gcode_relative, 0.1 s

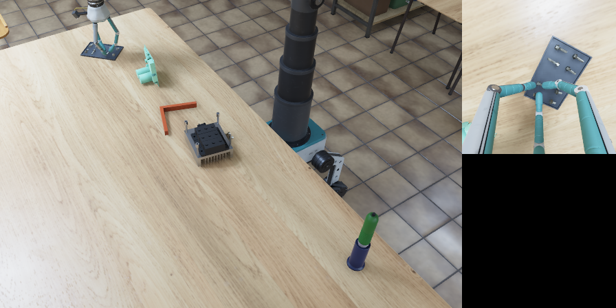R 618 -456 30, -1 0 -100, -76 -65 1, 16, tips 0 -14 200, 12 7 199, -12 8 199. Base. Camera 1088 1191 1141, -38 -58 -72, -84 54 1

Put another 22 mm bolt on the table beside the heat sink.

G91 G1 X0.0 Y0.2 Z-2.1
